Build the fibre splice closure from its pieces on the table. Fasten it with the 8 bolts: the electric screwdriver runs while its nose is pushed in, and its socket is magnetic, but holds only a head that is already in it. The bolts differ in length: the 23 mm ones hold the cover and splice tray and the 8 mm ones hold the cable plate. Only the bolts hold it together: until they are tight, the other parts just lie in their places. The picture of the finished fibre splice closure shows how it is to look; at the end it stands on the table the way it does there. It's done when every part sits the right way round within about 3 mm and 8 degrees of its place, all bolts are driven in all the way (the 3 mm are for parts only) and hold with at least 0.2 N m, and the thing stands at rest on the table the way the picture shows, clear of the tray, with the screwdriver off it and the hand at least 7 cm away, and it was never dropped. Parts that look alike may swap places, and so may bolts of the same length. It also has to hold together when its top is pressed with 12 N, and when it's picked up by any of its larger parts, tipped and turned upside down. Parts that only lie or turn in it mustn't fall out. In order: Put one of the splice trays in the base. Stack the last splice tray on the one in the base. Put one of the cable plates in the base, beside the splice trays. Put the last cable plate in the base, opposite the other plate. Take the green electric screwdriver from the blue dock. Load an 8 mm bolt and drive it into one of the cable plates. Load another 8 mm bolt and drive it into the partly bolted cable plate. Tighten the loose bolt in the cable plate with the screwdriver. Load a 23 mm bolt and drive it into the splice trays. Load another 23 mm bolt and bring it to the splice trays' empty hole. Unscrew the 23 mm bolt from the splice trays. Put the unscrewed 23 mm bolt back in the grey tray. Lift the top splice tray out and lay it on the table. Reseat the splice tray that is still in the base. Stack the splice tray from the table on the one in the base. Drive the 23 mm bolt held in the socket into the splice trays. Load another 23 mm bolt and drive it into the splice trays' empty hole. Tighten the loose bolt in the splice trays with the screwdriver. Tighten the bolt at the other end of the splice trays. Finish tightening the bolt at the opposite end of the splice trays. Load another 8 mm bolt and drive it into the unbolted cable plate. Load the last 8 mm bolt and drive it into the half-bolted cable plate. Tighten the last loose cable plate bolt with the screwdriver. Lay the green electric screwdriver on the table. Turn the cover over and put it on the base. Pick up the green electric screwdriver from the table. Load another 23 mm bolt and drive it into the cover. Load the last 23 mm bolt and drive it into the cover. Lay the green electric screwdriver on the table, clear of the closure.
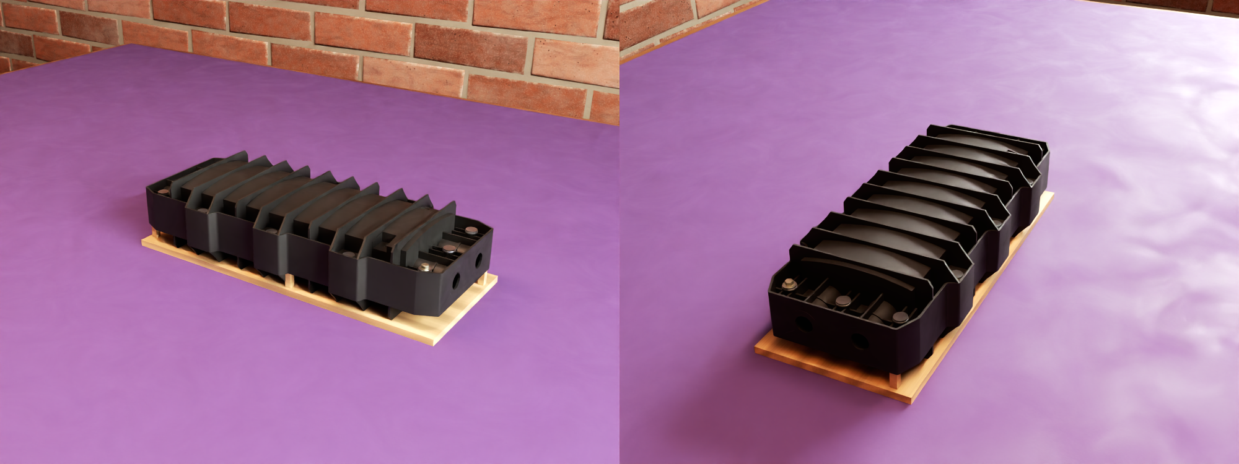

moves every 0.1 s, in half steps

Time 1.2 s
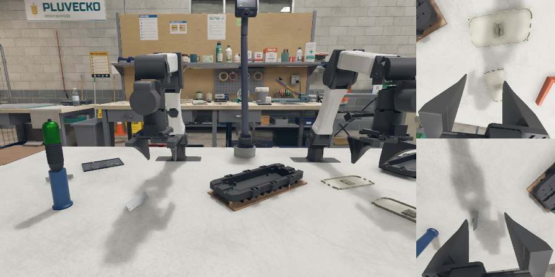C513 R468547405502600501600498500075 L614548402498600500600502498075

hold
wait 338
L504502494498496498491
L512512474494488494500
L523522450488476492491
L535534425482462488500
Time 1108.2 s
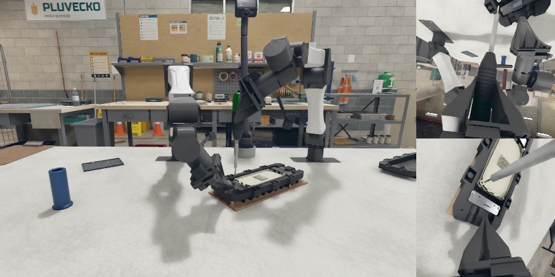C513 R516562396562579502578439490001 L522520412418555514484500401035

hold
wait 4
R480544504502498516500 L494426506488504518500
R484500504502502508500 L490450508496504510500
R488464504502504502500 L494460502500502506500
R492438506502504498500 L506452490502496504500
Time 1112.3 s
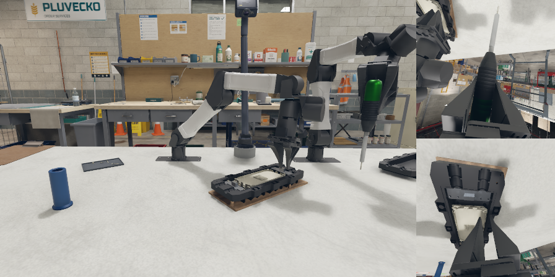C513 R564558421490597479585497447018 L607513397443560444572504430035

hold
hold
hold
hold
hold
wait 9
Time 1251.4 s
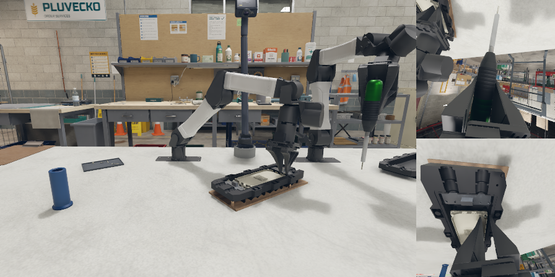C513 R564562420489597479582497443017 L608513397443560443573503431035

hold
hold
hold
hold
hold
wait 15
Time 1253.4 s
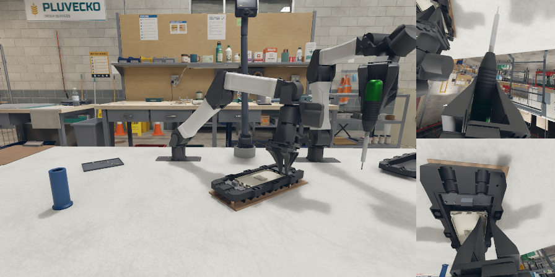C513 R564562420489597479582497443017 L608513397443560443573503431035

hold
hold
hold
hold
hold
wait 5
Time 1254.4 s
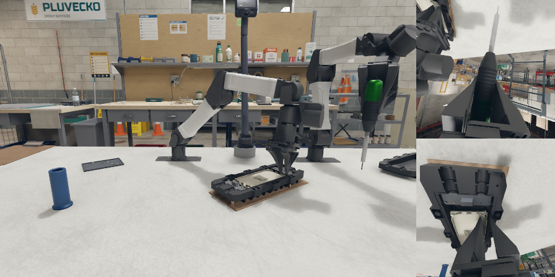C513 R564562420489597479582497443017 L608513397443560443573503431035

hold
hold
hold
hold
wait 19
R502516498502502502483
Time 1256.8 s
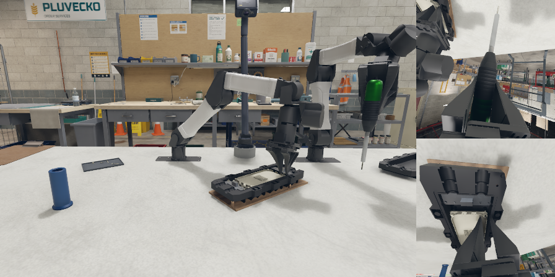C513 R564562420489597479582497443017 L608513397443560443573503431035

hold
hold
hold
hold
hold
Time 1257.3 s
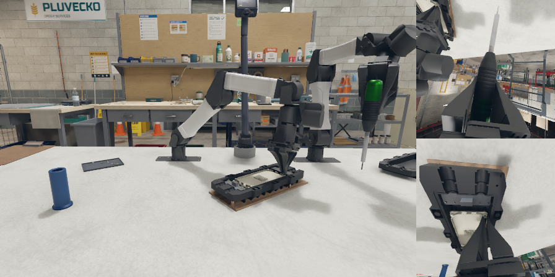C513 R564562420489597479582497443006 L608513397444560443573503431035

hold
hold
hold
hold
hold
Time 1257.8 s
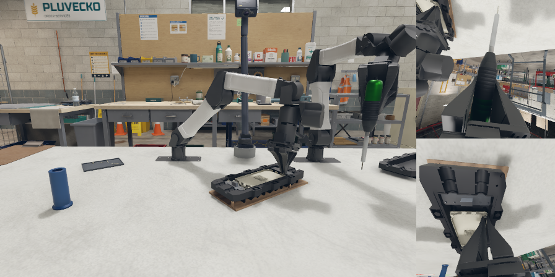C513 R564562420489597479582497443006 L608513397444560443573503431035

hold
hold
hold
hold
hold
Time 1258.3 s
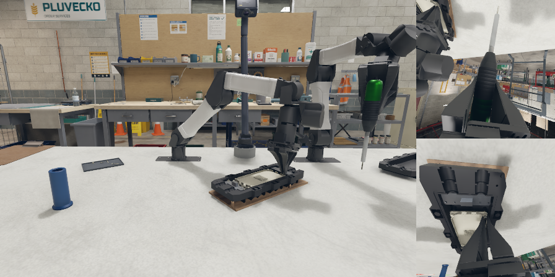C513 R564562420489597479582497443006 L608513397444560443573503431035

R506500494498480498500
R514480486492450490500
R518472482488412488500
R520472478484380488500
R520472478482360488500
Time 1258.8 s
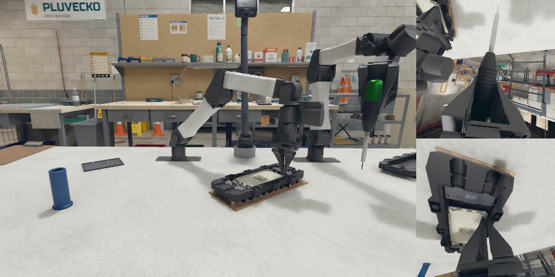C513 R564561420495597476594496465006 L608513397444560443573503431035

R520472480480350490500
R520472482480346490500
R518474484480344490500
R518474486480346492500
R516474490482346492500
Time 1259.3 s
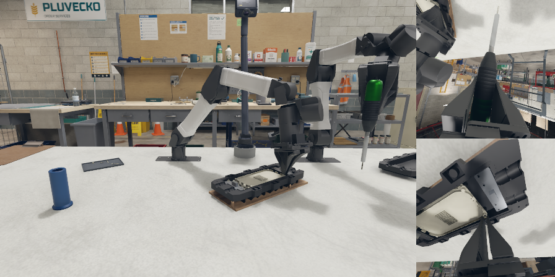C513 R565561419516596475590496544006 L608513397444560443573503431035

R518486490484346492500
R520502492486346494500
R512510498492348496500
R502512506496348498500
R496512512498350500500
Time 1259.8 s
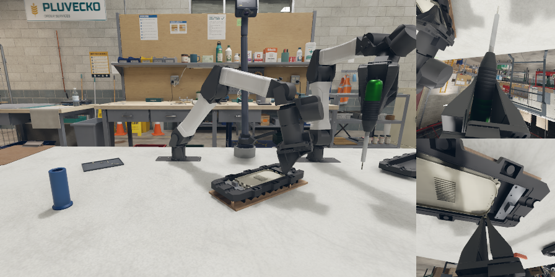C513 R566561419531595491529500596006 L608513397444560443573503431035

R494512514500350502500
R492512516500350502500
R490514516500352502500
R490514518502358502500
R494514518502368502500
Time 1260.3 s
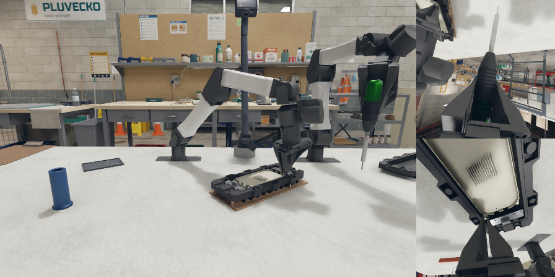C513 R566561420530595511451505587006 L608513397444560443573503431035

R498514514502396502500
R500514508
R502514506504456500500
hold
hold
